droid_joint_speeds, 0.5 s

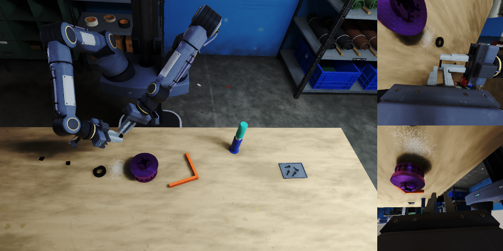R joints -1 51 -5 73 25 77 55, 517 -92 136, -30 64 -71, -91 -42 0, 18. L joints -11 41 11 107 41 11 1, 491 -71 153, 29 -65 -70, 29 -64 71, 13. Torso joints 480. Base. Camera 1146 90 987, -63 10 -77, 6 99 8

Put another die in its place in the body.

[0.00, 0.00, 0.00, 0.00, 0.00, 0.00, 0.00, 0.88, 0.00, 0.05, 0.01, -0.03, 0.00, -0.01, -0.01, 0.88, 0.000, 0.000, 0.000, 0.000]
